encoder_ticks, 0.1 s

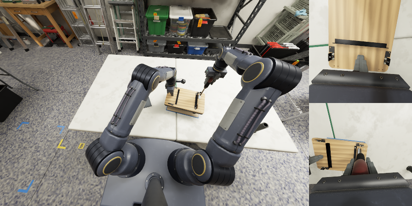R joints 1 42 -13 66 -12 68 -8, 582 -328 251, 2 0 -100, 1 -100 0, 35. L joints -33 73 -20 60 15 54 97, 560 -91 113, -4 -20 -98, -98 18 0, 0. Torso joints 560. Base. Camera 42 5 798, 52 5 -85, 10 -100 0
2059,2522,1899,2803,1915,2825,1962,35,1668,2880,1826,2732,2220,2668,3153,0,560,0,0,2048

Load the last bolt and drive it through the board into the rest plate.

2063,2526,1898,2804,1917,2823,1965,0,1668,2880,1825,2731,2220,2668,3153,0,559,0,0,2048
